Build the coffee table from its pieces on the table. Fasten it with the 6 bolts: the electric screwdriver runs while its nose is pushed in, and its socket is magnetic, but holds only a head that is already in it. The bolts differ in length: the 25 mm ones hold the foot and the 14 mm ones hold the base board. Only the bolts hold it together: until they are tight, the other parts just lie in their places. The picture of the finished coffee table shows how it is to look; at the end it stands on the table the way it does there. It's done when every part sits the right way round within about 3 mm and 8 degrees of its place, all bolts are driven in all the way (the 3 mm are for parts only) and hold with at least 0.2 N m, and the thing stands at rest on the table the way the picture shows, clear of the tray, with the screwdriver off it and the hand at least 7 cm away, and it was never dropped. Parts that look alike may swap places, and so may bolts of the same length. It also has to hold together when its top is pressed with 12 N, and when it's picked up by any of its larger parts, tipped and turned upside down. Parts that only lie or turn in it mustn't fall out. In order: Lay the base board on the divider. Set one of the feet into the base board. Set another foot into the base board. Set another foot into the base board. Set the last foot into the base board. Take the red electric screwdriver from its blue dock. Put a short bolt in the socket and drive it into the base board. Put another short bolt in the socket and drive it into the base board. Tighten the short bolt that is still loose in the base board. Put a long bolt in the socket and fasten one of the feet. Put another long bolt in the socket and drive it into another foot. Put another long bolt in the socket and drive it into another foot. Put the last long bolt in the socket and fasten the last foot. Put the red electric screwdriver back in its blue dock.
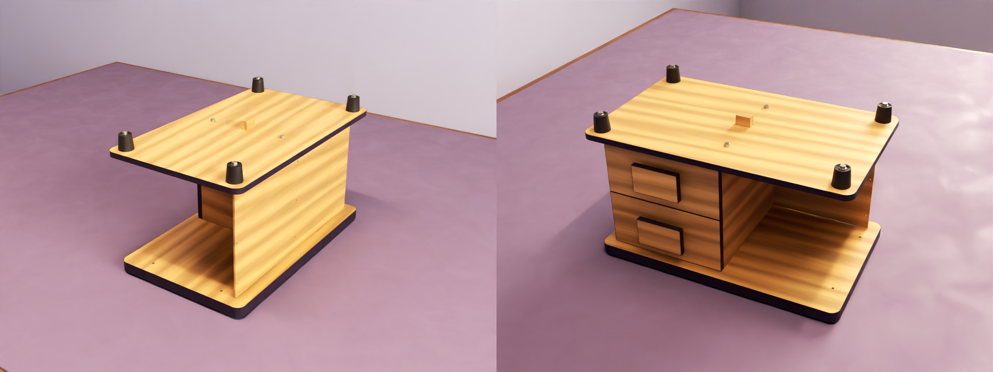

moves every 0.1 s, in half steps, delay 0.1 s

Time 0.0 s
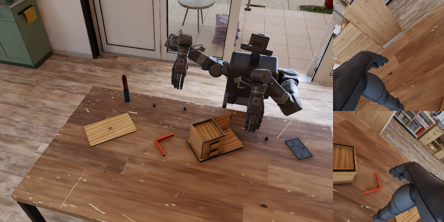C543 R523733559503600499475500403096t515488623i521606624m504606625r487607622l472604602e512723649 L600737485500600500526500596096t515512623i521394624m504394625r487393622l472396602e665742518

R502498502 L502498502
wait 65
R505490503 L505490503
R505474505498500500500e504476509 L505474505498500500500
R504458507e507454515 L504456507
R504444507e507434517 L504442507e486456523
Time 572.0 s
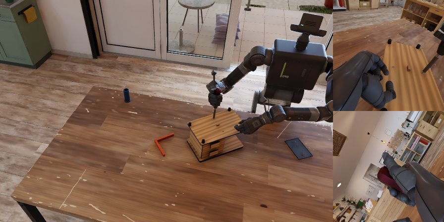C543 R578738526556470423418492444000t567596577i521534581m505528568r489527564l473538572e604798633 L600776515447567552571501571006t517468606i518438608m506456574r490459565l479461559e721749514

hold
hold
hold
hold
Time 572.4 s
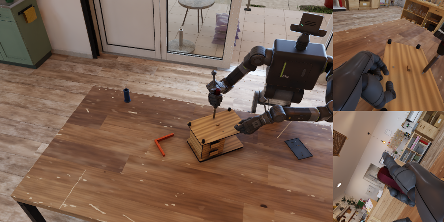C543 R578738526556470423418492444000t567596577i521534581m505528568r489527564l473538572e604798633 L600776515447567552571501571006t517468606i518438608m506456574r490459565l479461559e721749514

hold
hold
hold
hold
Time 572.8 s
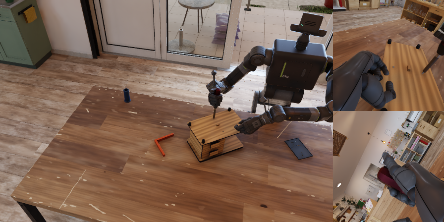C543 R578738526556470423418492444000t567596577i521534581m505528568r489527564l473538572e604798633 L600776515447567552571501571006t517468606i518438608m506456574r490459565l479461559e721749514

hold
hold
hold
hold
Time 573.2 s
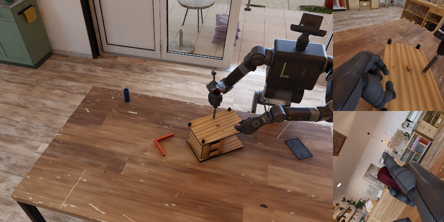C543 R578738526556470423418492444000t567596577i521534581m505528568r489527564l473538572e604798633 L600776515447567552571501571006t517468606i518438608m506456574r490459565l479461559e721749514

hold
hold
hold
hold
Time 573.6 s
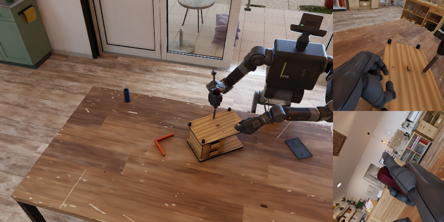C543 R578738526556470423418492444000t567596577i521534581m505528568r489527564l473538572e604798633 L600776515447567552571501571006t517468606i518438608m506456574r490459565l479461559e721749514

hold
hold
hold
hold
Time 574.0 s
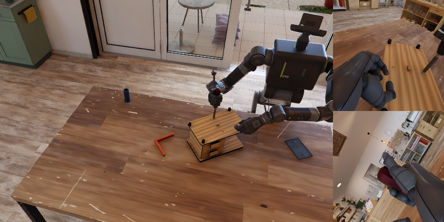C543 R578738526556470423418492444000t567596577i521534581m505528568r489527564l473538572e604798633 L600776515447567552571501571006t517468606i518438608m506456574r490459565l479461559e721749514

hold
hold
hold
hold
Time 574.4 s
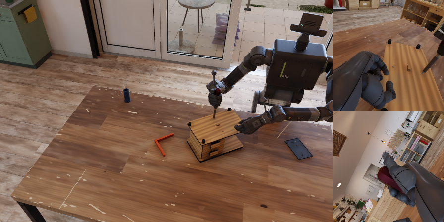C543 R578738526556470423418492444000t567596577i521534581m505528568r489527564l473538572e604798633 L600776515447567552571501571006t517468606i518438608m506456574r490459565l479461559e721749514

hold
hold
hold
hold
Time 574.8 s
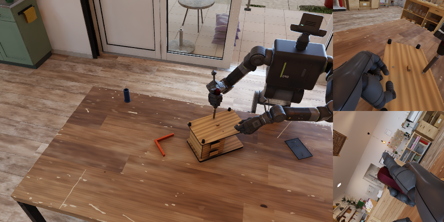C543 R578738526556470423418492444000t567596577i521534581m505528568r489527564l473538572e604798633 L600776515447567552571501571006t517468606i518438608m506456574r490459565l479461559e721749514

hold
hold
hold
hold
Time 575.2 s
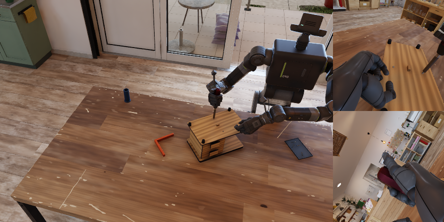C543 R578738526556470423418492444000t567596577i521534581m505528568r489527564l473538572e604798633 L600776515447567552571501571006t517468606i518438608m506456574r490459565l479461559e721749514

hold
hold
hold
hold
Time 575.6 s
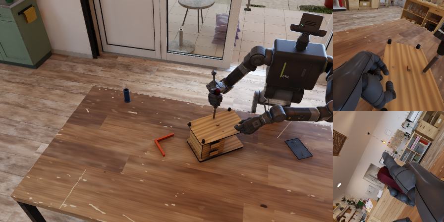C543 R578738526556470423418492444000t567596577i521534581m505528568r489527564l473538572e604798633 L600776515447567552571501571006t517468606i518438608m506456574r490459565l479461559e721749514

hold
hold
hold
hold
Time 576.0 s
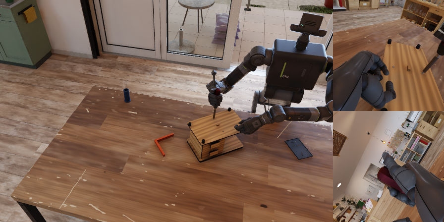C543 R578738526556470423418492444000t567596577i521534581m505528568r489527564l473538572e604798633 L600776515447567552571501571006t517468606i518438608m506456574r490459565l479461559e721749514

hold
hold
hold
hold
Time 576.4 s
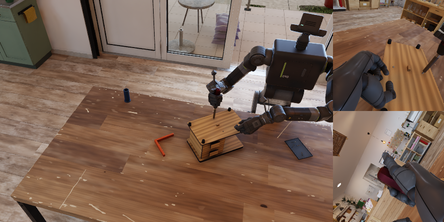C543 R578738526556470423418492444000t567596577i521534581m505528568r489527564l473538572e604798633 L600776515447567552571501571006t517468606i518438608m506456574r490459565l479461559e721749514

hold
hold
hold
hold
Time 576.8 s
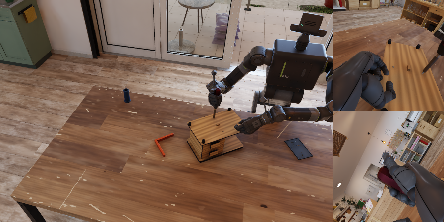C543 R578738526556470423418492444000t567596577i521534581m505528568r489527564l473538572e604798633 L600776515447567552571501571006t517468606i518438608m506456574r490459565l479461559e721749514

hold
hold
hold
hold
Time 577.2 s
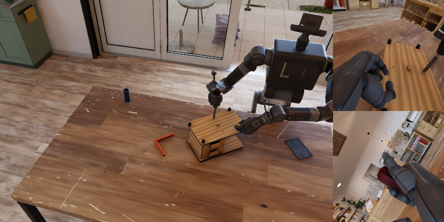C543 R578738526556470423418492444000t567596577i521534581m505528568r489527564l473538572e604798633 L600776515447567552571501571006t517468606i518438608m506456574r490459565l479461559e721749514

hold
hold
hold
hold
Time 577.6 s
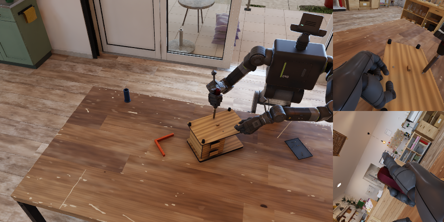C543 R578738526556470423418492444000t567596577i521534581m505528568r489527564l473538572e604798633 L600776515447567552571501571006t517468606i518438608m506456574r490459565l479461559e721749514

hold
hold
hold
hold
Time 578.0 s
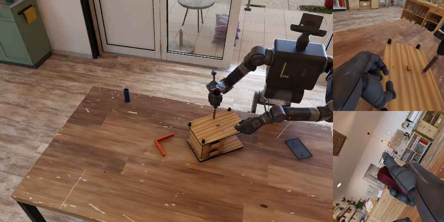C543 R578738526556470423418492444000t567596577i521534581m505528568r489527564l473538572e604798632 L600776515447567552571501571006t517468606i518438608m506456574r490459565l479461559e721749514

hold
hold
hold
hold
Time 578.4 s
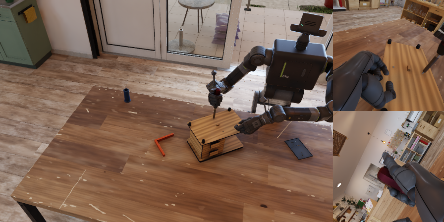C543 R578738526556470423418492444000t567596577i521534581m505528568r489527564l473538572e604798633 L600776515447567552571501571006t517468606i518438608m506456574r490459565l479461559e721749514

hold
hold
hold
hold
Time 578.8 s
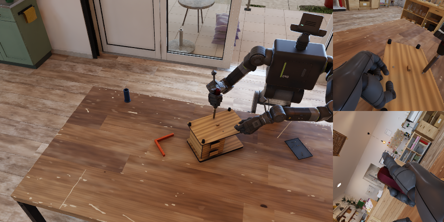C543 R578738526556470423418492444000t567596577i521534581m505528568r489527564l473538572e604798633 L600776515447567552571501571006t517468606i518438608m506456574r490459565l479461559e721749514

hold
hold
hold
hold
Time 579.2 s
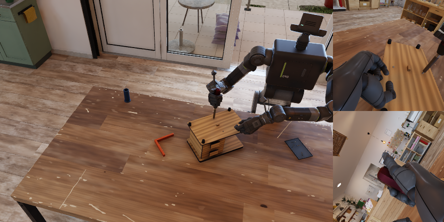C543 R578738526556470423418492444000t567596577i521534581m505528568r489527563l473538572e604798633 L600776515447567552571501571006t517468606i518438608m506456574r490459565l479461559e721749514

hold
hold
hold
hold
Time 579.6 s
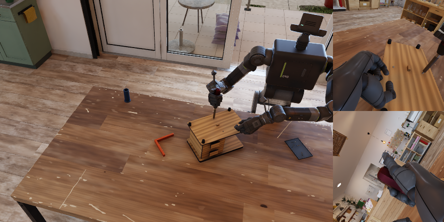C543 R578738526556470423418492444000t567596577i521534581m505528568r489527563l473538572e604798633 L600776515447567552571501571006t517468606i518438608m506456574r490459565l479461559e721749514

hold
hold
R504496499
R506498499
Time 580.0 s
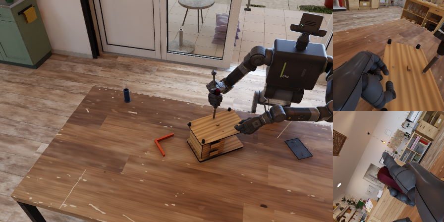C543 R578738526556470423418492444000t567596577i521534581m505528568r489527563l473538572e604798632 L600776515447567552571501571006t517468606i518438608m506456574r490459565l479461559e721749514

R506498499
hold
R504498501
R502500502
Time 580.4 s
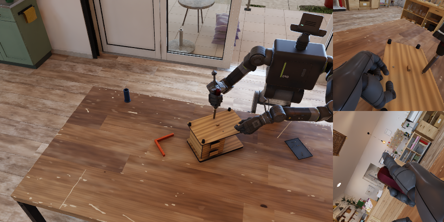C543 R578739526556470423418492444000t567596577i521534581m505528568r489527563l473538572e604798632 L600776515447567552571501571006t517468606i518438608m506456574r490459565l479461559e721749514

R502502502
R502502502
R502502502
R502504500
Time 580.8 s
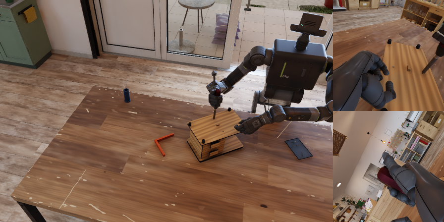C543 R578740526556470423418491444000t567596577i521534581m505528568r489527563l473538572e605799633 L600776515447567552571501571006t517468606i518438608m506456574r490459565l479461559e721749514

R502496500
hold
hold
hold
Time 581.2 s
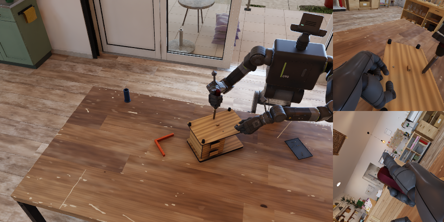C543 R578740526556470423418492444000t567596577i521534581m505528568r489527563l473538572e604799633 L599776515447567552571501571006t517468606i518438608m506456574r490459565l479461559e721749514

hold
hold
hold
hold
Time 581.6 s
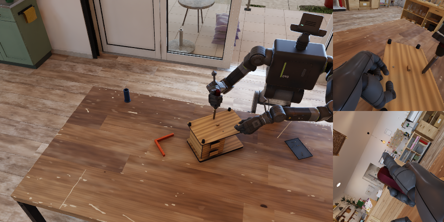C543 R578740526556470423418492444000t567596577i521534581m505528568r489527563l473538572e605799633 L600776515447567552571501571006t517468606i518438608m506456574r490459565l479461559e721749514

hold
hold
hold
hold
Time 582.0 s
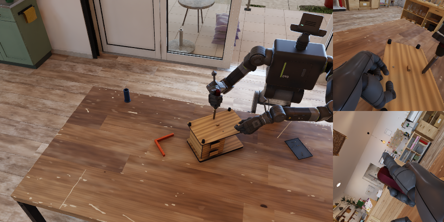C543 R578740526556470423418492444000t567596577i521534581m505528568r489527563l473538572e605799633 L600776515447567552571501571006t517468606i518438608m506456574r490459565l479461559e721749514

hold
hold
hold
hold
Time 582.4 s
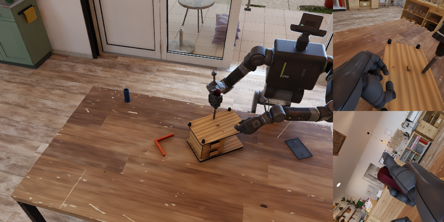C543 R578740526556470423418492444000t567596577i521534581m505528568r489527563l473538572e605799633 L600776515447567552571501571006t517468606i518438608m506456574r490459565l479461559e721749514

hold
hold
hold
hold
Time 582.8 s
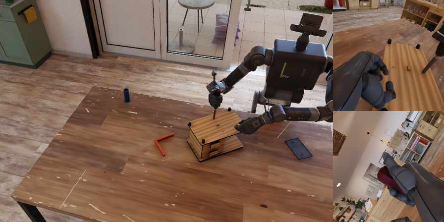C543 R578740526556470423418492444000t567596577i521534581m505528568r489527563l473538572e605799633 L600776515447567552571501571006t517468606i518438608m506456574r490459565l479461559e721749514

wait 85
R502500502
R502506502
R502510502
R502510500500500500500
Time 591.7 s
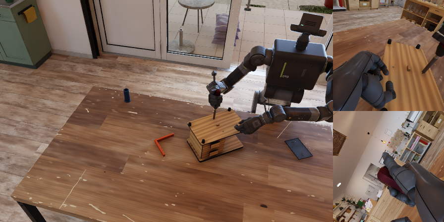C543 R578740526556470423418491444000t567596577i521534581m505528568r489527563l473538572e605799633 L600776515447567552571501571006t517468606i518438608m506456574r490459565l479461559e721749514

hold
hold
hold
hold
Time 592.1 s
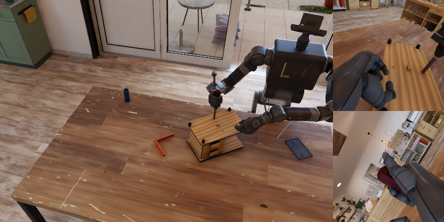C543 R578740526556470423418491444000t567596577i521534581m505528568r489527563l473538572e606799632 L600776515447567552571501571006t517468606i518438608m506456574r490459565l479461559e721749514

hold
R502506500
hold
hold
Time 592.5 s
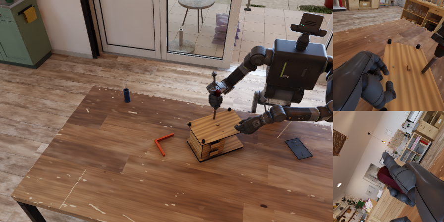C543 R578741526556470423418491444000t567596577i521534581m505528568r489527563l473538572e606799632 L600776515447567552571501571006t517468606i518438608m506456574r490459565l479461559e721749514

hold
hold
hold
hold
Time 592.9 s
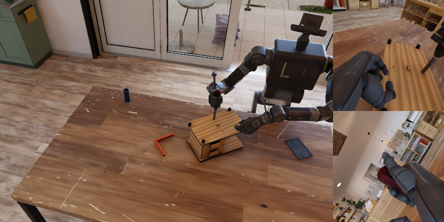C543 R578741526556470423418491444000t567596577i521534581m505528568r489527563l473538572e606799632 L600776515447567552571501571006t517468606i518438608m506456574r490459565l479461559e721749514

hold
R500506502
hold
hold
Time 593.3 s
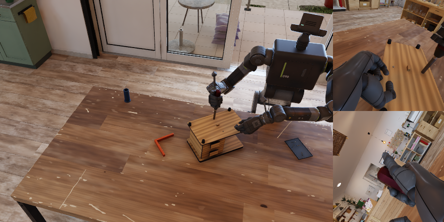C543 R578741526556470423418491444000t567596577i521534581m505528568r489527564l473538572e606799632 L600776515447567552571501571006t517468606i518438608m506456574r490459565l479461559e721749514

R502504500
hold
R502506500
hold
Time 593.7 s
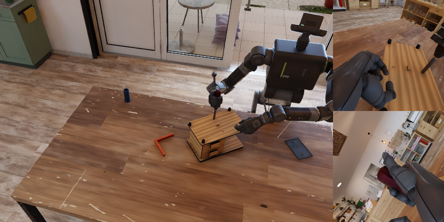C543 R578741526556470423418491444000t567596577i521534581m505528568r489527563l473538572e606799632 L600776515447567552571501571006t517468606i518438608m506456574r490459565l479461559e721749514

hold
hold
hold
hold
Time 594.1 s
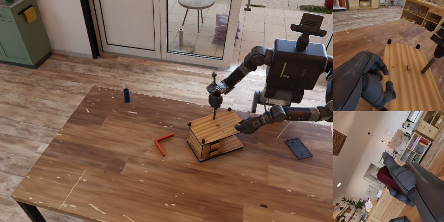C543 R578741526556470423418491444000t567596577i521534581m505528568r489527563l473538572e606799632 L600776515447567552571501571006t517468606i518438608m506456574r490459565l479461559e721749514

hold
hold
hold
R500506500
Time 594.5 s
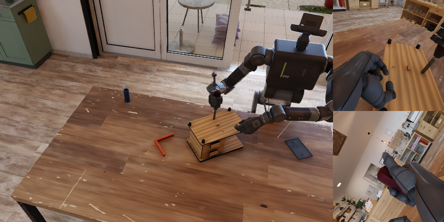C543 R578741526556470423418491444000t567596577i521534581m505528568r489527563l473538572e606799632 L600776515447567552571501571006t517468606i518438608m506456574r490459565l479461559e721749514

hold
hold
R502504500
hold
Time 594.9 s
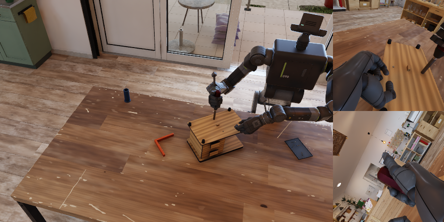C543 R578741526556470423418491444000t567596577i521534581m505528568r489527563l473538572e606799632 L600776515447567552571501571006t517468606i518438608m506456574r490459565l479461559e721749514

R502506500
hold
hold
hold
